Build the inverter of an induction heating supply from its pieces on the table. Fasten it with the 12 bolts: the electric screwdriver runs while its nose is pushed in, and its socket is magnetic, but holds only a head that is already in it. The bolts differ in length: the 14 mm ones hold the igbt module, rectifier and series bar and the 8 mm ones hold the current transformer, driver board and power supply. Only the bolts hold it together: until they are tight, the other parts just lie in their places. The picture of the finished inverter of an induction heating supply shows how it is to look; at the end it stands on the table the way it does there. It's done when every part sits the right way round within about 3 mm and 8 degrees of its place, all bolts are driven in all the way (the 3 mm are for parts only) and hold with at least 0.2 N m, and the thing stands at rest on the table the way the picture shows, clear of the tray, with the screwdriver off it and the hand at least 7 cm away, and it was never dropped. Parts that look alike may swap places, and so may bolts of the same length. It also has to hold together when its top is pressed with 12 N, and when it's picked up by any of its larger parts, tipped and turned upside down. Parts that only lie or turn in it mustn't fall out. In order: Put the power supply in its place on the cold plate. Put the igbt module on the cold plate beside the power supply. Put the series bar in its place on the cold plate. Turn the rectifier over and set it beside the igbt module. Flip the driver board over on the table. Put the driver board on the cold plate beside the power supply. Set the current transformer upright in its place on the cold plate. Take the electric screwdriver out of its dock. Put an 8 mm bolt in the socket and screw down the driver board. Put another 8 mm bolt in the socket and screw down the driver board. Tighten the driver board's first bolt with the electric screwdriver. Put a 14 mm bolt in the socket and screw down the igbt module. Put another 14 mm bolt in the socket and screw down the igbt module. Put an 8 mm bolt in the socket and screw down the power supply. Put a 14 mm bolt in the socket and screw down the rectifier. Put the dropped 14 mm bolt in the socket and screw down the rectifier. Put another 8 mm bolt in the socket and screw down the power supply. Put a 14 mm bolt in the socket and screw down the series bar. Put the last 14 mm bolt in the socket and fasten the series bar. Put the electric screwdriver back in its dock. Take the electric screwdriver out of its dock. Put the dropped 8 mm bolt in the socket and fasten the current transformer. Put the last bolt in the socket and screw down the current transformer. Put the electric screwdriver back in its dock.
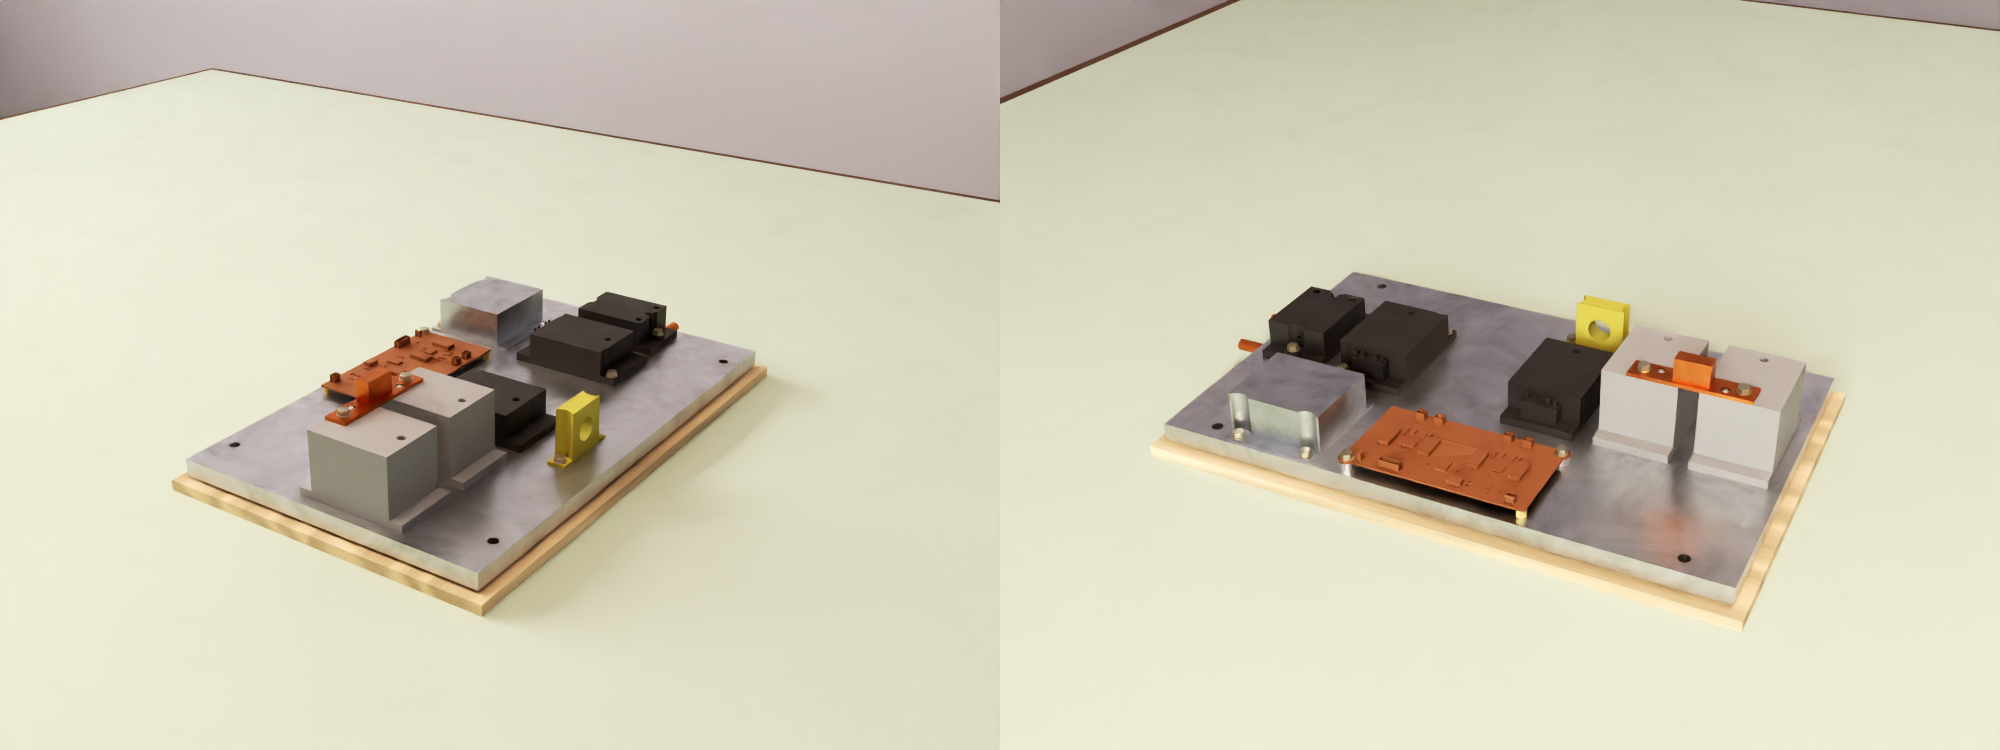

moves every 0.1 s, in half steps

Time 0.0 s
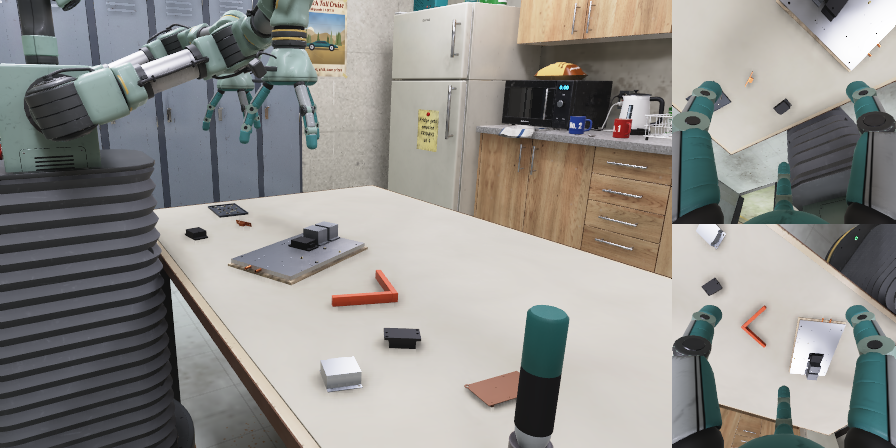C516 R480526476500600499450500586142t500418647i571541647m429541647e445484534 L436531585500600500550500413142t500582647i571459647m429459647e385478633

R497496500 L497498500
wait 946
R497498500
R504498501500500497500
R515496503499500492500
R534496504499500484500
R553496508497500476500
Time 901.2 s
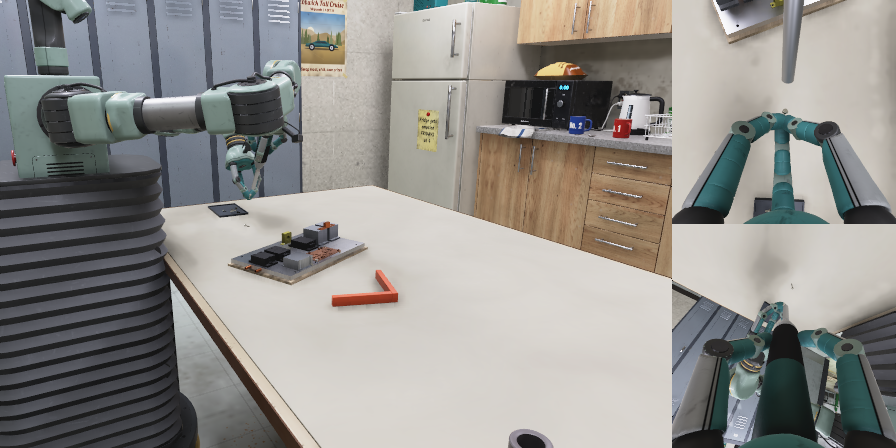C516 R451547584469578554414500450026t500478645i522513646m488510645e463513484 L436583612527584453449471419000t500504645i505499645m496495646e359535672

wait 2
L497500500
hold
Ri463477470
hold
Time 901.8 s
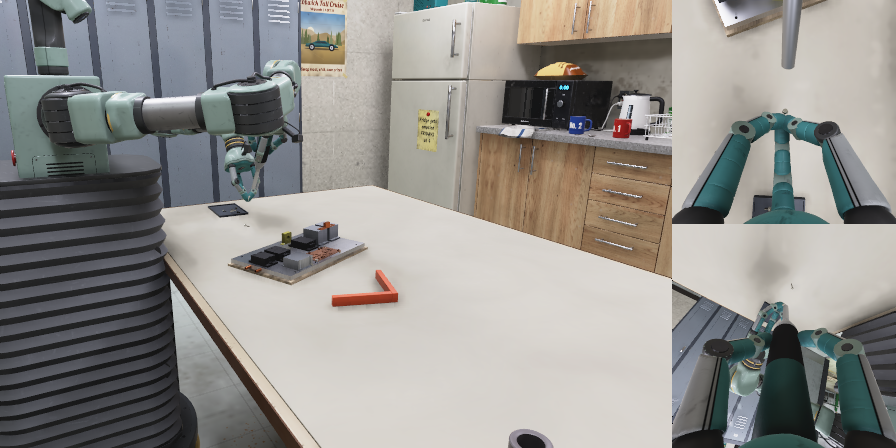C516 R451547584469578554414500450026t500478645i522513646m488510645e463513484 L436584613527584453448471419000t500504645i505499645m496495646e357536673

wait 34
Ri463476470
hold
hold
hold
hold
hold
hold
hold
hold
L498496499
R497494498503488492500 L501492491
R497494498509474484500 L506484485
R497494498514460476500 L512476476
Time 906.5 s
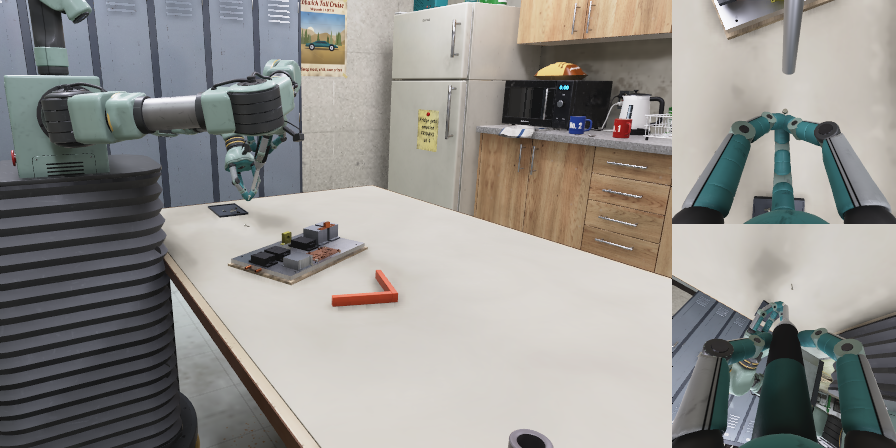C516 R450547584468579553418505443026t500478645i522513646m488510645e463513484 L436583612527584453449471419000t500504645i505499645m496495646e358535673

R497496498517456473500 L514472473
R497496498513464478500 L515470469
L515470469
L510472475
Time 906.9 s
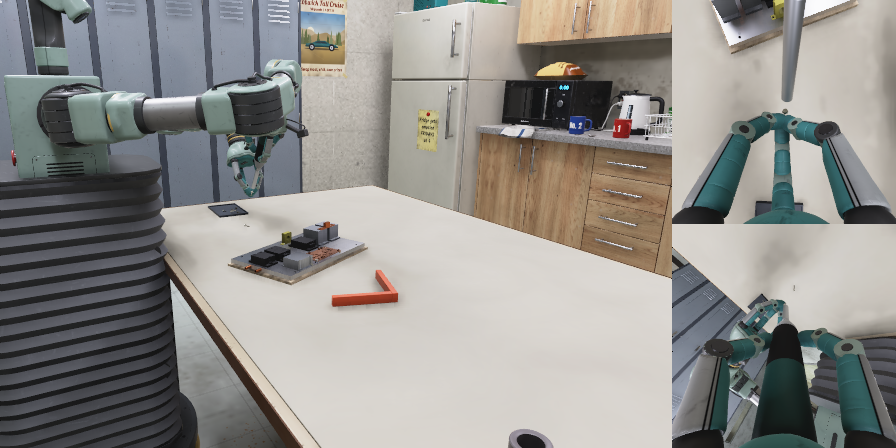C516 R450547584467579553431518430026t500478645i522513646m488510645e463513484 L439579607527584453448471419000t500504645i505499645m496495646e362533671

L507478480
hold
L499490494
hold
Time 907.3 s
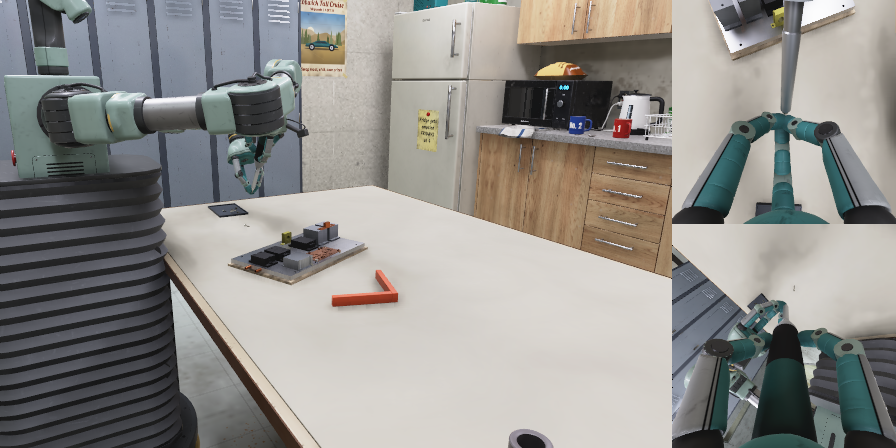C516 R450547584467579553431519430026t500478645i522513646m488510645e463513484 L440577605527584453449471419000t500504645i505499645m496495646e364532670

L498494499
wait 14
L497496498
L497494498
hold
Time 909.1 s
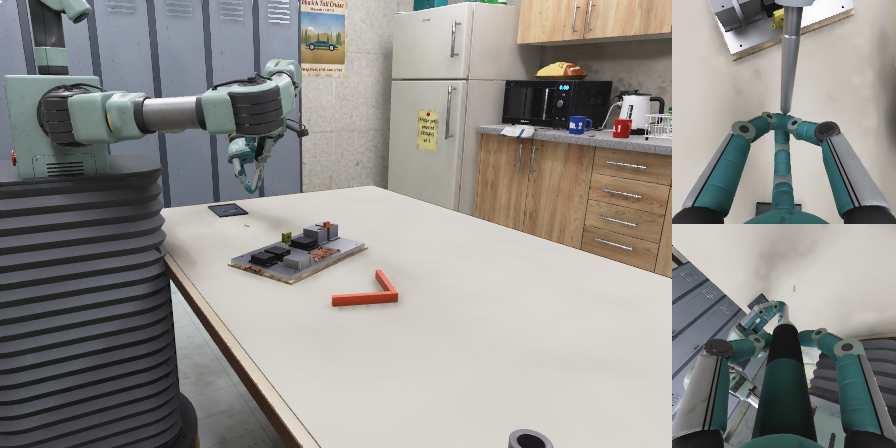C516 R450547584467579553431518430026t500478645i522513646m488510645e463513484 L440577605527584453449471419000t500504645i505499645m496495646e364532670

L498494499
L500494497
R498496499
L497494498
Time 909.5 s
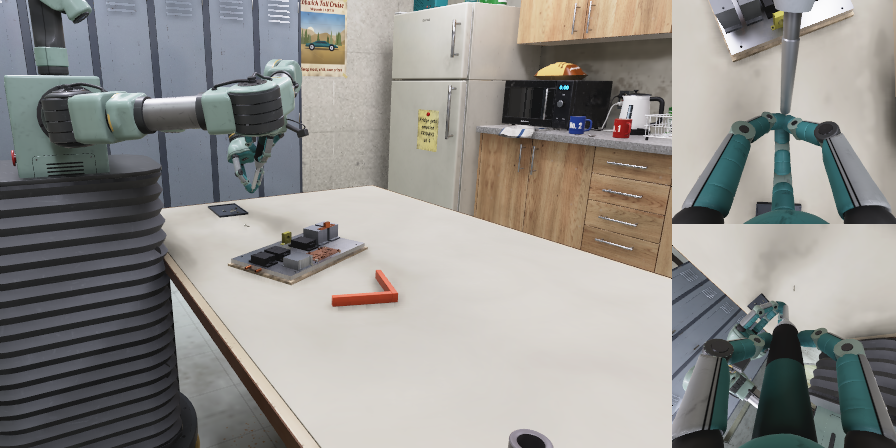C516 R450547584467579553431519430026t500478645i522513646m488510645e463513484 L440576605526584453449471419000t500504645i505499645m496495646e364531670

hold
hold
L497496498
L500498497
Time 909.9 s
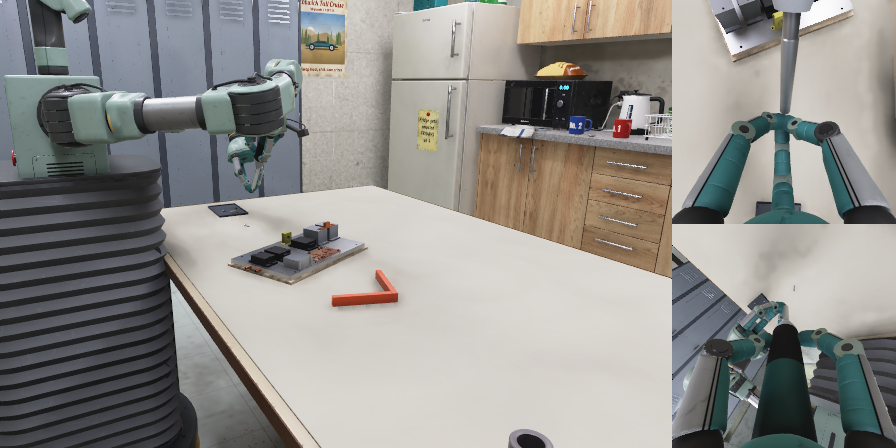C516 R450547584467578553431518430026t500478645i522513646m487510645e463513484 L440576605526584453449471419000t500504645i505499645m496495646e364531670

hold
L501498498
L500496500
hold
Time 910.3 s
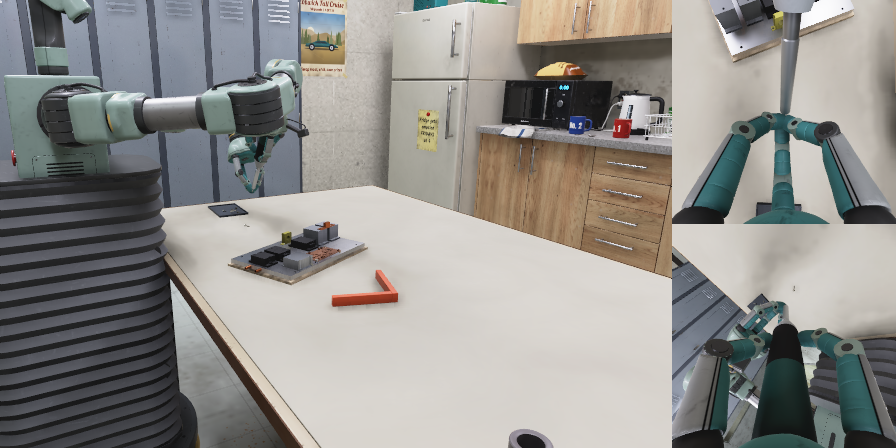C516 R451547584467579553431518430026t500478645i522513646m488510645e463513484 L440576605526584453449471419000t500504645i505499645m496495646e365531670

L497494500
L496494499
L494494498
hold
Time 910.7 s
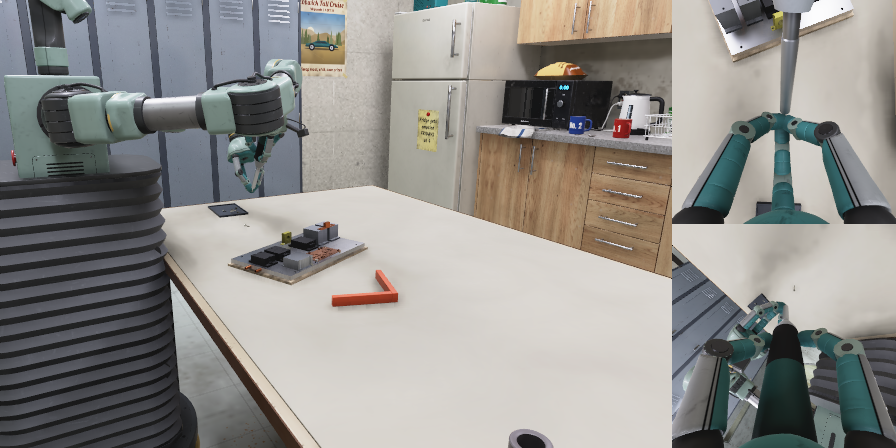C516 R451547584468579553431519430026t500478645i522513646m487510645e463513484 L440576605526584453449471419000t500504645i505499645m496495646e364531670

L496496495
L500498497
hold
L503498500
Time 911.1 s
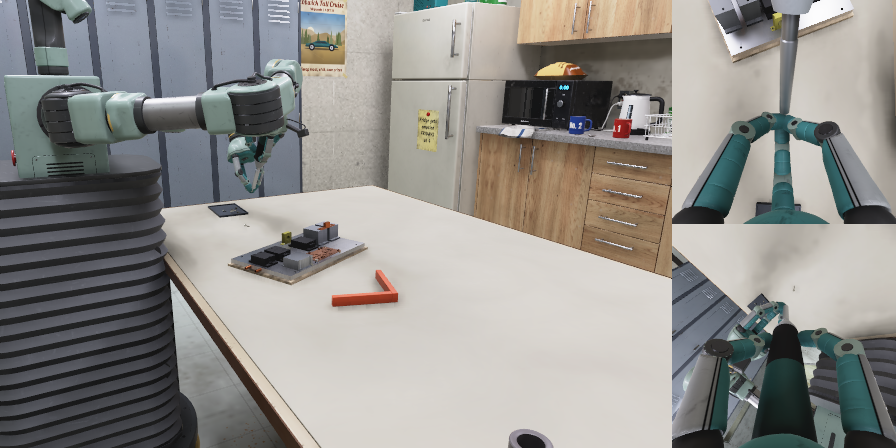C516 R451547584467579553431518430026t500478645i522513646m488510645e463513484 L440576605527584453449471419000t500504645i505499645m496495646e365531670

L502496501
L500494500
L496494499e501510498
Ri463477470e499494504
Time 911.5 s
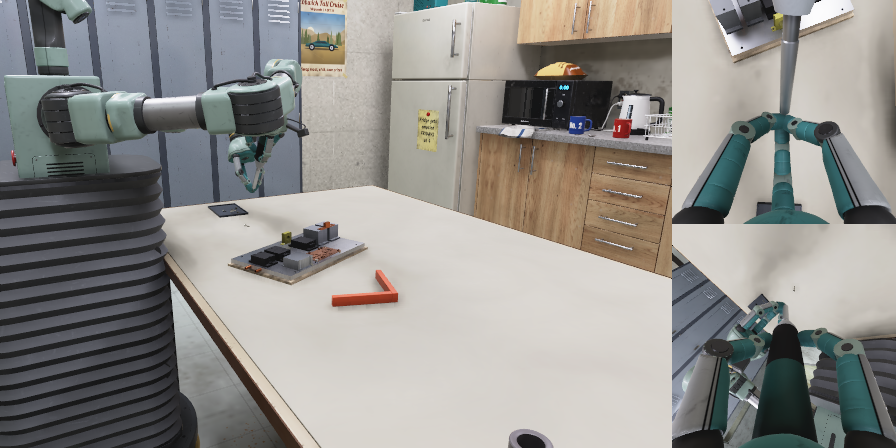C516 R451547584468579553431519430026t500478645i522512646m488510645e463513484 L440576605526584453448471419000t500504645i505499645m496495646e365531670

L497494498
hold
L498494499
L497498500
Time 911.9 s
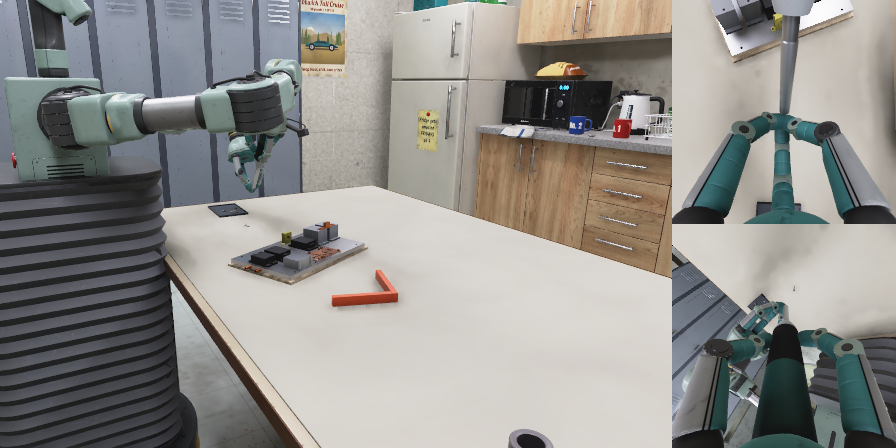C516 R451546584468579553431519430026t500478645i522513646m488510645e463512484 L440576605526584453449471419000t500504645i505499645m496495646e365533670

L495504504
L493510507
L489516512
L483522520
